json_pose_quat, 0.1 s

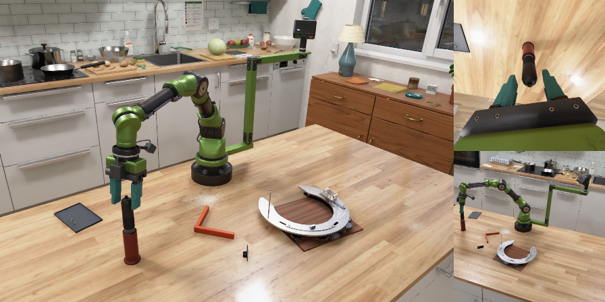R 277 -481 200, 8 -13 -99, 87 50 0, 52. Camera 1101 -796 747, -71 56 -42, 61 79 3
{"arm": {"position": [0.277, -0.481, 0.200], "rotation": [0.066, 0.498, 0.864, -0.037], "gripper": 0.052}}

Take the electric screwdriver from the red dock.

{"arm": {"position": [0.278, -0.482, 0.189], "rotation": [0.067, 0.498, 0.864, -0.038]}}
